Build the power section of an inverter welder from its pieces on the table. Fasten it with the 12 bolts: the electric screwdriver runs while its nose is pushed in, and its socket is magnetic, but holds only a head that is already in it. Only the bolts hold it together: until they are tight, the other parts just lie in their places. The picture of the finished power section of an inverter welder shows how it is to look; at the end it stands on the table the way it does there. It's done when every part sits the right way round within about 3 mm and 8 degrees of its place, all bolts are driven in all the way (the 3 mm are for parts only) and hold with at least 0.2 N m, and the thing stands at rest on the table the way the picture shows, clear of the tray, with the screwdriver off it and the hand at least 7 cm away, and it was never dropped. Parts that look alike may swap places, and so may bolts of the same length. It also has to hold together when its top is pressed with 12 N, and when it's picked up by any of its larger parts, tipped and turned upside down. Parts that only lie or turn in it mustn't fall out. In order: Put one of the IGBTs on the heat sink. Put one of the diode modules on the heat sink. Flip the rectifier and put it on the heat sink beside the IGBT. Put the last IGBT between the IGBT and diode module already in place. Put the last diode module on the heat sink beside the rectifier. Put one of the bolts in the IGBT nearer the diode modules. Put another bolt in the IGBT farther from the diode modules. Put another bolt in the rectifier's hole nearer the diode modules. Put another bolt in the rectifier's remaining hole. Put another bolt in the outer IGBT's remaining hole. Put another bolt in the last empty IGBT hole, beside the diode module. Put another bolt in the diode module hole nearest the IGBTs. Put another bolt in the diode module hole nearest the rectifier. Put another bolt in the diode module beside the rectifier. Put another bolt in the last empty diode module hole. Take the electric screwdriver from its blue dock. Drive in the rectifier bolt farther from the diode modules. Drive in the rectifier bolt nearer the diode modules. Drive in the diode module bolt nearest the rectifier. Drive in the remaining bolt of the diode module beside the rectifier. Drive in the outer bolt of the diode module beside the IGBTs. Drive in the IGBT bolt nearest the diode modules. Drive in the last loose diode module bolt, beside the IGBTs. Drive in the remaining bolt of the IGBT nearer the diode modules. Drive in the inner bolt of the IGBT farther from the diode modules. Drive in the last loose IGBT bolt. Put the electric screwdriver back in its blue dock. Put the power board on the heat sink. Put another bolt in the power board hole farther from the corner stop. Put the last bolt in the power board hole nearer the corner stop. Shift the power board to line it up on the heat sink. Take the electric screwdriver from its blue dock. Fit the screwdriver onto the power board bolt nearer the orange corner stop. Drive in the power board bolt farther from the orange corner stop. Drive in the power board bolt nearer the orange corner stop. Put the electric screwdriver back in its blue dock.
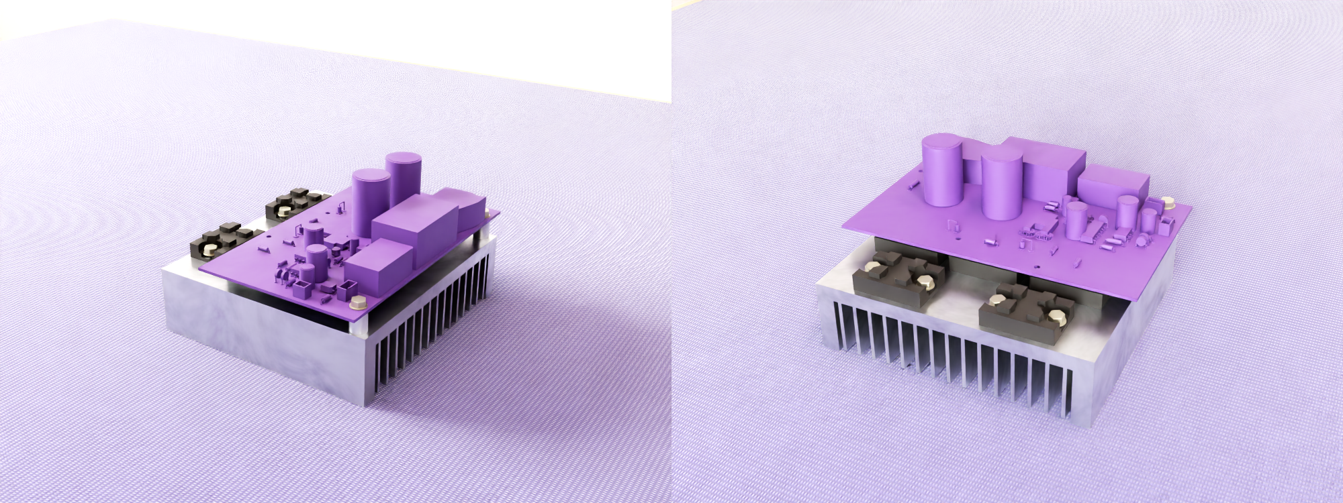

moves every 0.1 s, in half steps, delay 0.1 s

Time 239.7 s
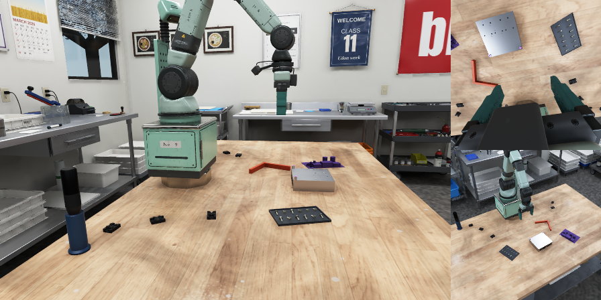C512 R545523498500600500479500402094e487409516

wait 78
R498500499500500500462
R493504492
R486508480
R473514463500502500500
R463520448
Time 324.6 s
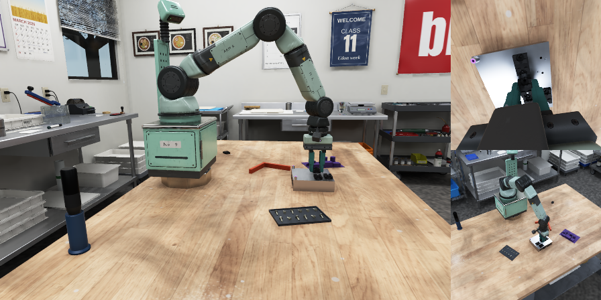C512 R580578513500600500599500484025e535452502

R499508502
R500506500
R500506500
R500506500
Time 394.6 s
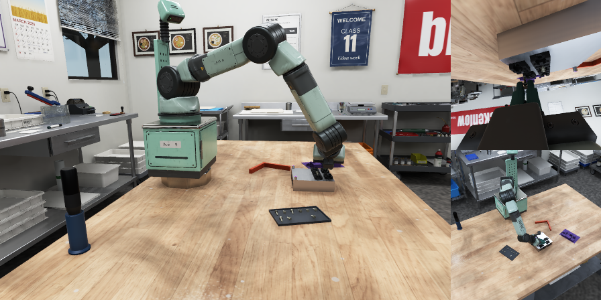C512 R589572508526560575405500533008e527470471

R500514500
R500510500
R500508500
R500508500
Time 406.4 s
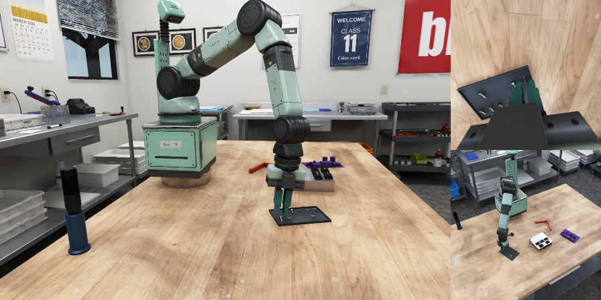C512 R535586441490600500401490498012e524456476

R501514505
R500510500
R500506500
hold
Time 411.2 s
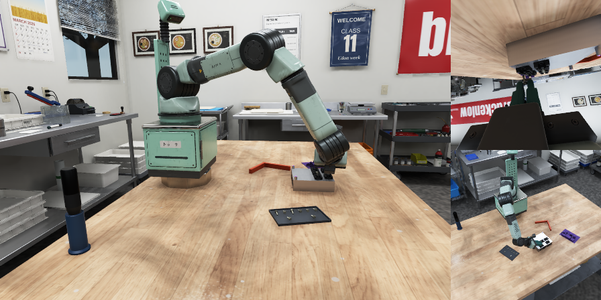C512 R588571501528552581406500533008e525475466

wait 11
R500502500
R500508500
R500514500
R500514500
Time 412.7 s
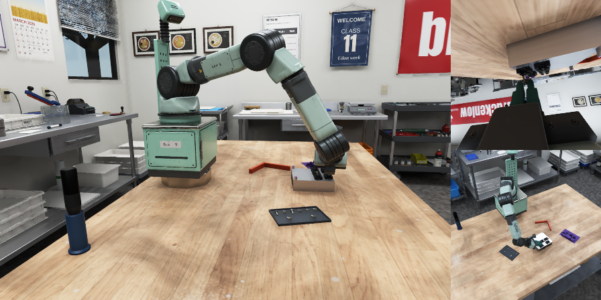C512 R588572500528552581406500533008e525475466

R500510500
R500506500
R500504500
R499504502
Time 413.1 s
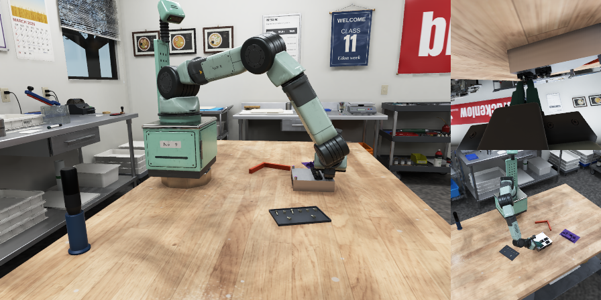C512 R588574500528552581406500533008e525477466

hold
R500504504
R499504506500500500500
R499504506503500499500
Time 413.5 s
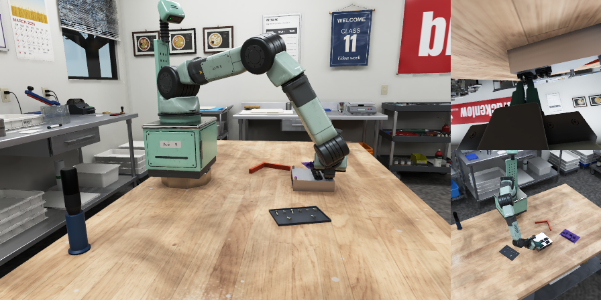C512 R588574500528552581406500533008e525477466

R500504504506500497500
R500502500512500495500
R499500497515500495500
R499500497517500494500
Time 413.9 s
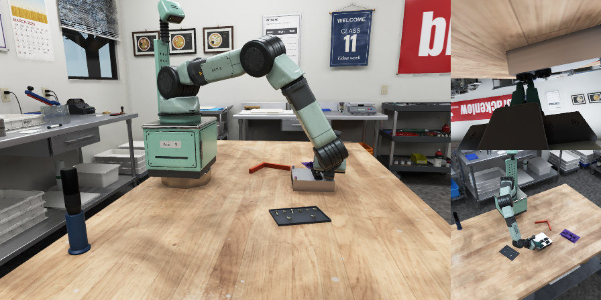C512 R588575501529548583406500533008e525480464

R499500497515500495500
R499500497512500495500
R499500497506500497500
hold
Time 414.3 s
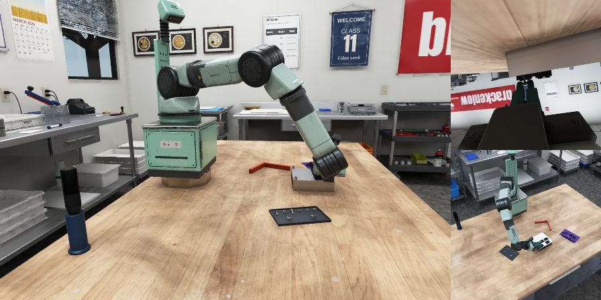C512 R588574501530538588406500533008e523486462

hold
R500500500500500500500
hold
hold
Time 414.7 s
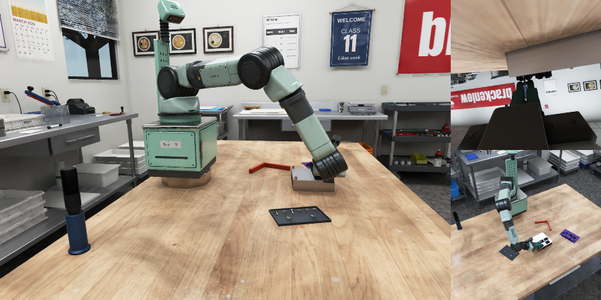C512 R587574500531536588406500533008e523487461

hold
hold
hold
hold
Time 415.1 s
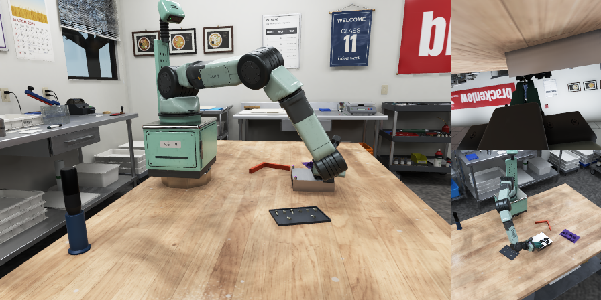C512 R587574500531536588406500533008e523487461

hold
hold
hold
hold
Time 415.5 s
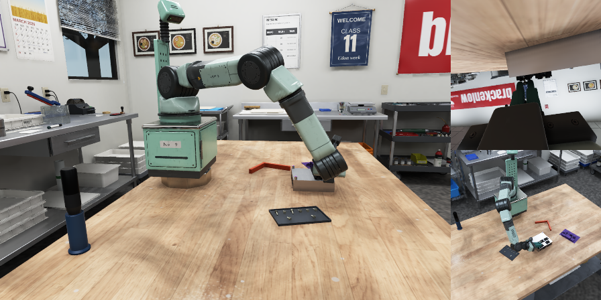C512 R587574500531536588406500533008e523487461

R500500500500500500514
R500500500500500500504
hold
R500496500
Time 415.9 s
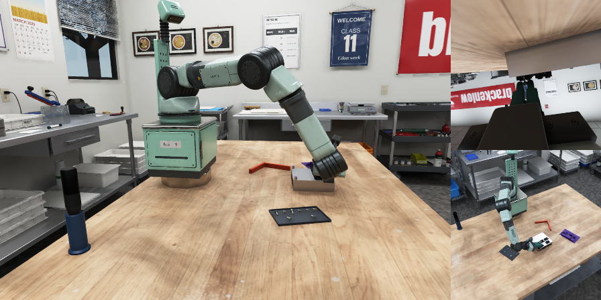C512 R587574500531536588406500533012e523487461

R500492500
R501484498
R501478498
R499474497494506503500
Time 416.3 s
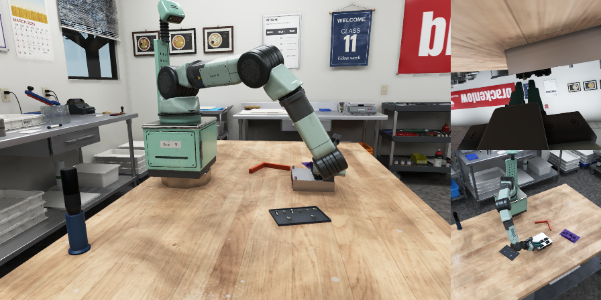C512 R587573500531536588406500533012e523486461

R499476495484510507500
R495486485472518512500
R491496479462526517500
R485504473453532526500
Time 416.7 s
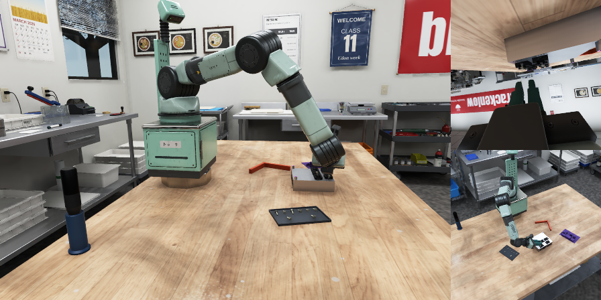C512 R587568499535546582408500539012e521474462

R481508468447536532500
R478510466449540535500
R475508463452544539500
R471508462461548540500
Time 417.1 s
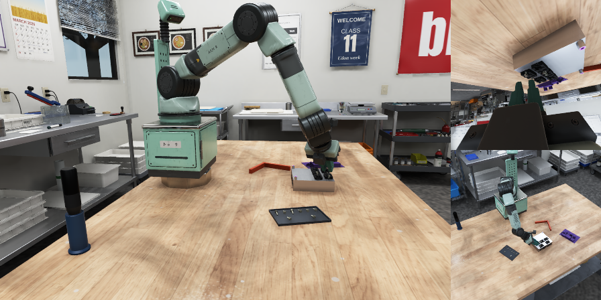C512 R584570493539577551421500561012e521454473

R467506460465552540500
R466506459474556538500
R468504463480560535500
R466504459485564530500
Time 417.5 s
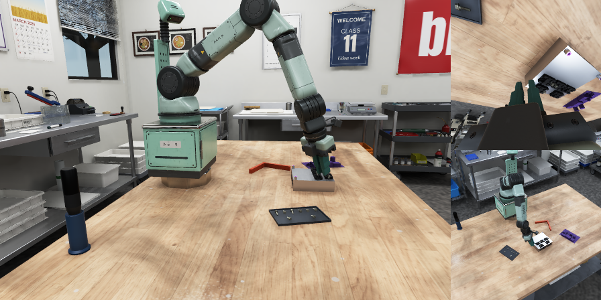C512 R577571485528594518448499585012e527444494

R462506462491568527500
R461508464495570520500
R459512463498572515500
R460512461499572509500
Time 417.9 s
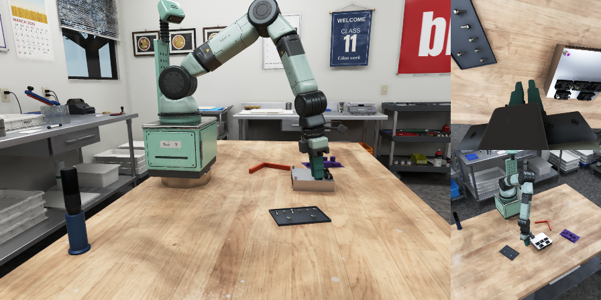C512 R570572477514599501493500600012e533446511

R463512460500574504500
R465512461500574500500
R463512460500574500500
R460514461502574501500
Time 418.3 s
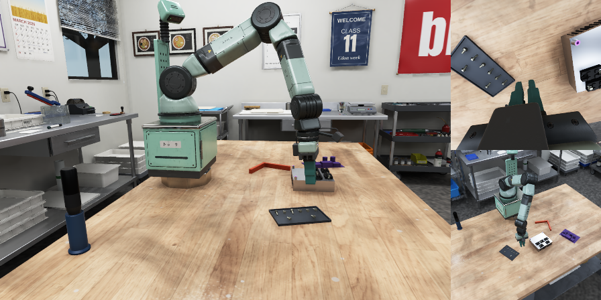C512 R562574469509599496543500590012e536450514

R461514464502572504500
R461516464506572506500
R466518467508568507500
R472522472509556505500
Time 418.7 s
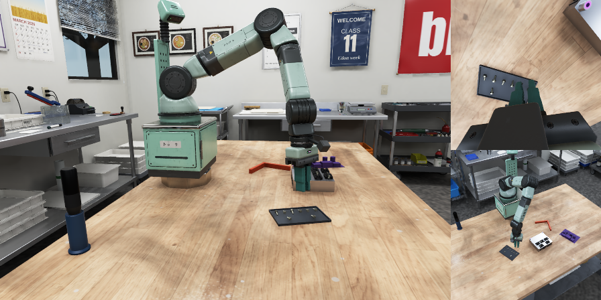C512 R554577461504600494583500556012e538455513

R479524481508542502500
R485522489506528501500
R494518494503514502500
R499510497
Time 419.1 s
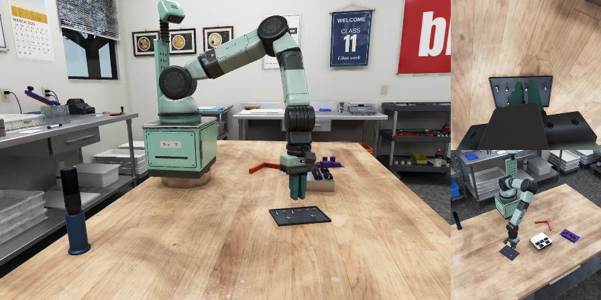C512 R550582457501600499596500527012e541461509

hold
R500500500500500500500
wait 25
R501502498
R502504492
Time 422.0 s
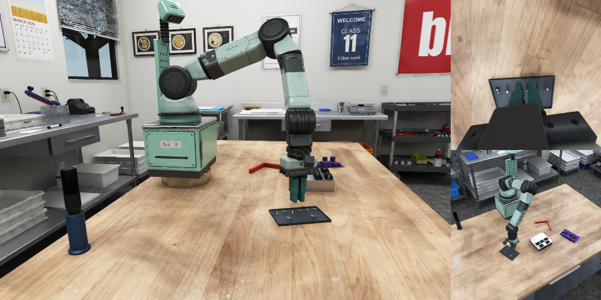C512 R550583456500600500597500525012e541462509

R504506481500502500500
R507510467
R508516463
R506520469500502500500
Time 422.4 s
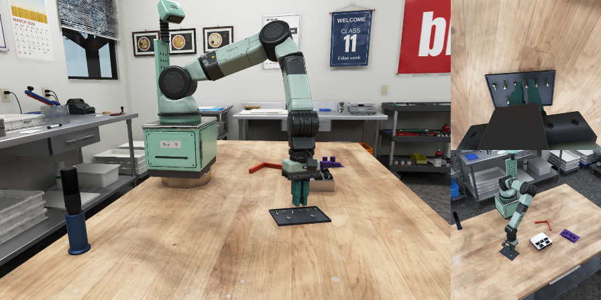C512 R551585452500600500597500524012e541465506

R504518481
R501516491
R502512497
R503508499
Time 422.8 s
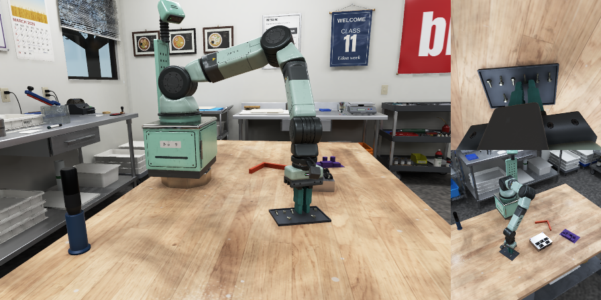C512 R551588448500600500597500524012e542469503

R500506500
hold
hold
R500500500500500500488
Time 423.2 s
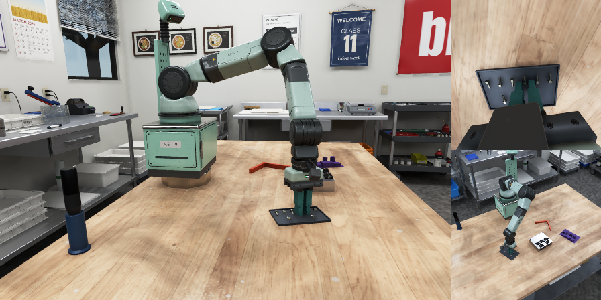C512 R551589448500600500597500524012e542470502

hold
hold
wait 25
R502496501
R502490501
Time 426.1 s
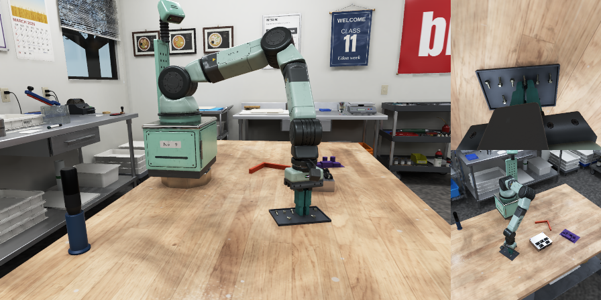C512 R551589448500600500597500524008e542470502

R500482500
R499476502500498500500
R503472506498488499500
R507470511495478497500
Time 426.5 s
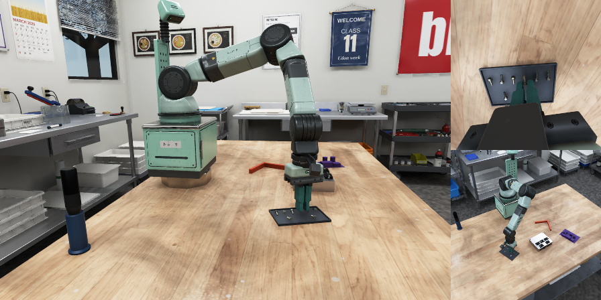C512 R551586448500600500597500524008e542468503

R515470522492462498500
R520472533492450498500
R526474543493438496500
R528478548494430494500
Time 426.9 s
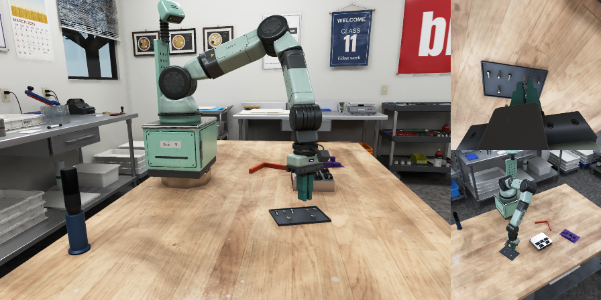C512 R555580453503600495586500551008e540461508

R528480551498426496500
R527482553500426500500
R526484552500426500500
R527484553498426499500
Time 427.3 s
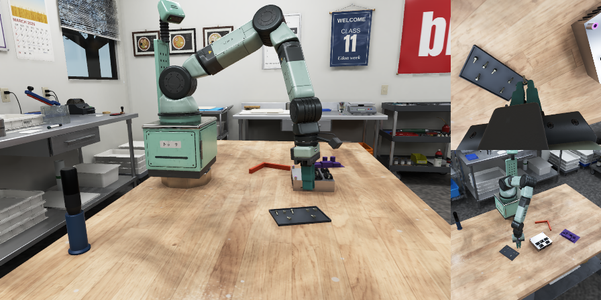C512 R560575464508600496548500588008e537452510

R528488548500428496500
R531490550500428493500
R529490547501430487500
R528492548502432480500
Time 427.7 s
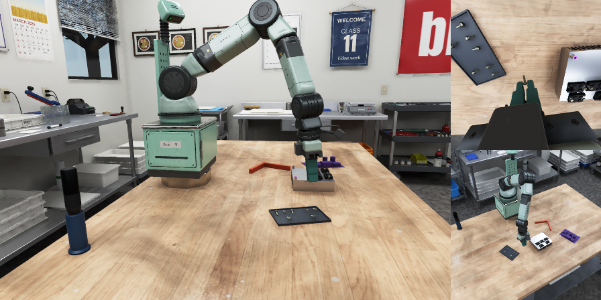C512 R566573475512599500499500600008e533447510

R528492548507434472500e458476413
R528492551512434468500
R528490548519438463500
R527490546526444459500
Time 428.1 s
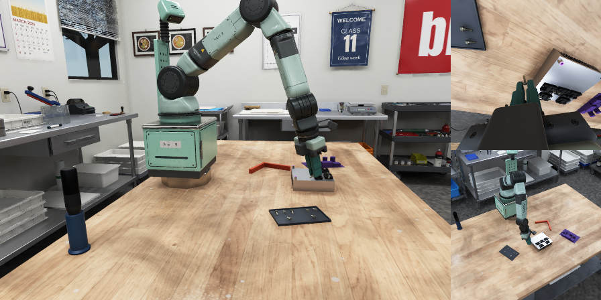C512 R572572485528595514454500589008e526442496

R526488543534450457500
R524488542539454456500e452564382
R520490542543458458500
R516494537545462462500
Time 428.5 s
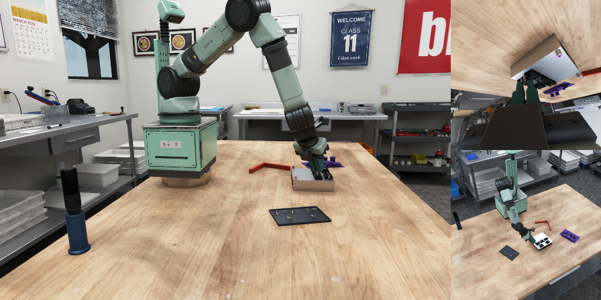C512 R577569493543577547426500567008e515449471

R511500532539468472500
R506506522531476479500
R504510514519486488500
R500512504510494494500
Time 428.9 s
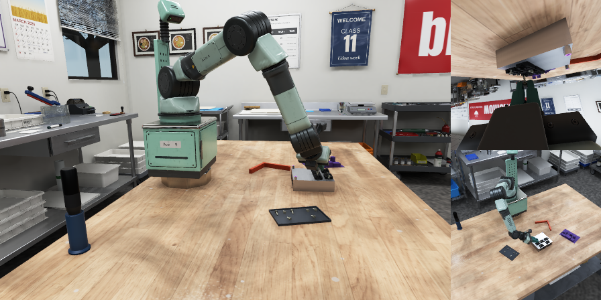C512 R579569499543554573414501550008e514465459

R501508503
hold
hold
hold
hold
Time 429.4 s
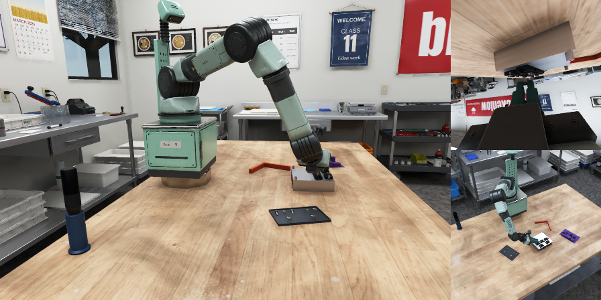C512 R579571500542552575413500549008e514469457

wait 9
R500504500
R500512500
R500516500
R500514500
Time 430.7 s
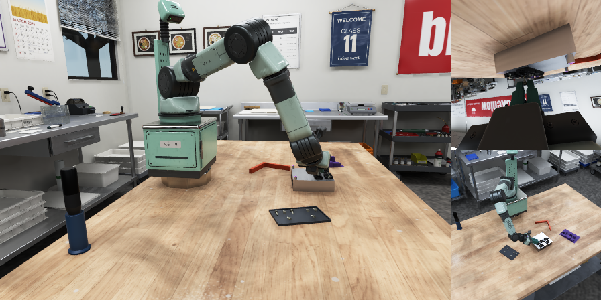C512 R579572500542552575413500549008e514470457

R500510500
R500506500
R502504501
R501502503
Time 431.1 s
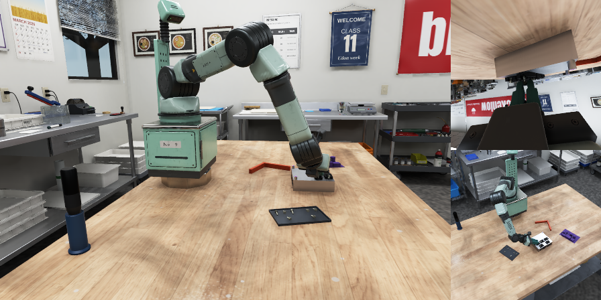C512 R579574500542551575413500549008e515472457

R501502503
hold
hold
R502500501503500499500
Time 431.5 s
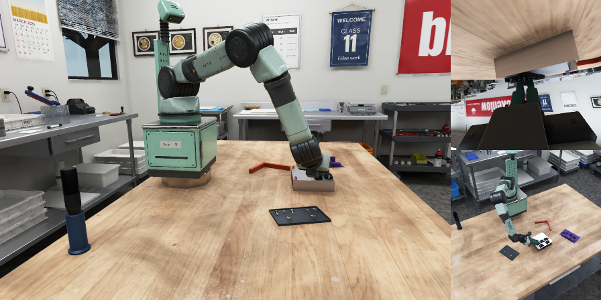C512 R579574500542552575413500549008e515472457

R502500501507500495500
R501500498513500494500
R499498497517500491500
R498498496517500491500
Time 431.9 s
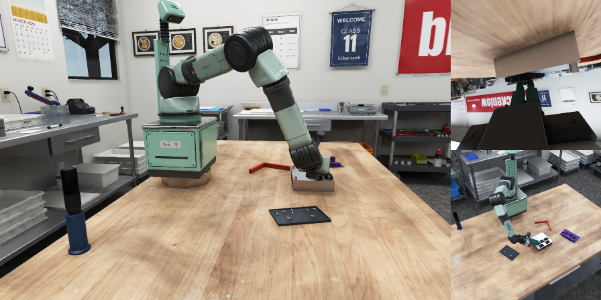C512 R579574500544546577413500549008e514475455

R498500496514500492500
R499500497508500493500
R500500500505500496500
hold
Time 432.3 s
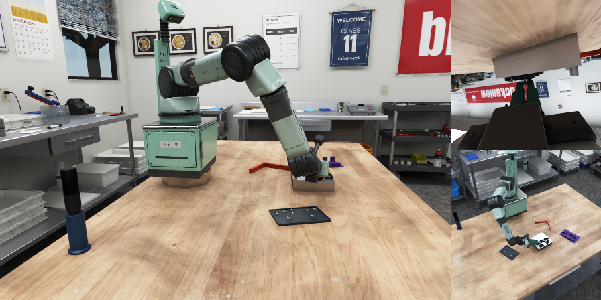C512 R579574499546537581413500549008e512481452

R500500500
hold
hold
hold
hold
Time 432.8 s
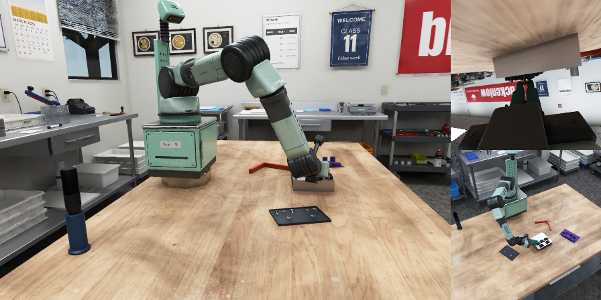C512 R579574499546536581413500549008e512482452

hold
hold
hold
hold
hold
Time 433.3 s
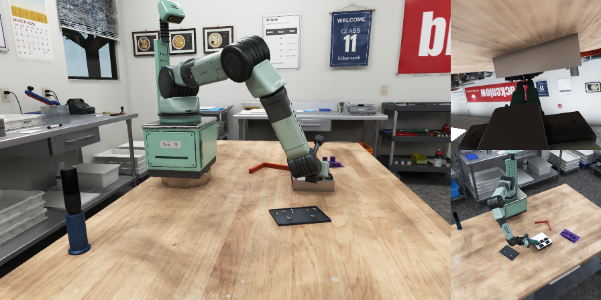C512 R579574499546536581413500549008e512482452

hold
R500500500500500500514
R500500500500500500504
hold
R500496500
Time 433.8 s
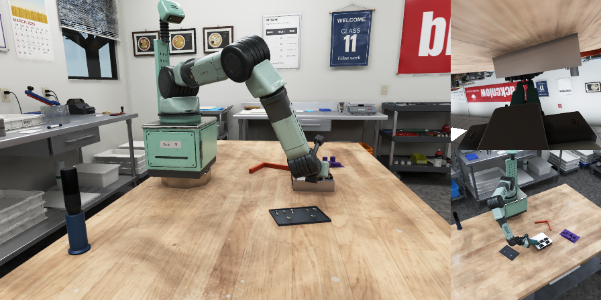C512 R579574499546536581413500549010e512482452

R498490499
R500482500
R500476500499498502500
R497474498496488502500
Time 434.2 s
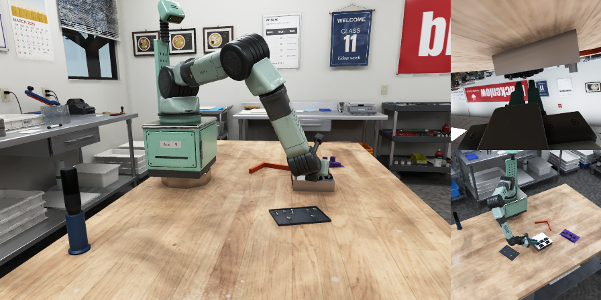C512 R579572499546536581413500549012e512480452

R491476495494478503500
R484484491489464503500
R480490486485450505500
R474500481481440505500
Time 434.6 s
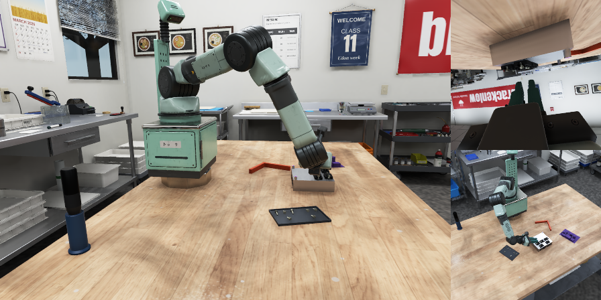C512 R577568498533541585407501536012e515475456

R472504477477432503500
R471508474477428500500
R472508472478428499500
R473508471477430496500
